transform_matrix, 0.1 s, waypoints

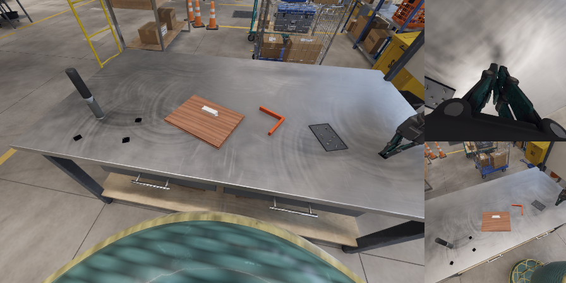R 629 -566 50, 0 0 -100, -84 -55 0, 4. Camera 126 14 564, 63 12 -77, 19 -98 0
matrix: 0.545 -0.838 0.000 0.629 -0.838 -0.545 0.001 -0.566 -0.001 -0.001 -1.000 0.050; gripper: 0.004

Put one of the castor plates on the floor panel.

matrix: 0.742 -0.671 -0.001 0.629 -0.671 -0.742 0.002 -0.520 -0.002 -0.001 -1.000 0.060; gripper: 0.002
